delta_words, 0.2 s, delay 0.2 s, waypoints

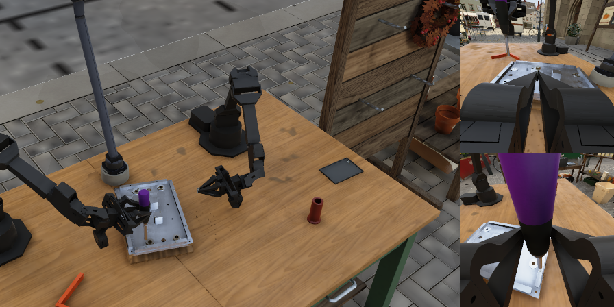R -169 1222 1227, 77 37 52, 56 -1 -83, 31. L -9 1297 1408, -92 11 -37, -37 0 93, 2. Camera 2194, 4 63 78, 100 -7 0

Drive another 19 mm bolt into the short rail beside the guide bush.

R up 2 cw 1 close 10 L right 0 tipaway 0 close 2
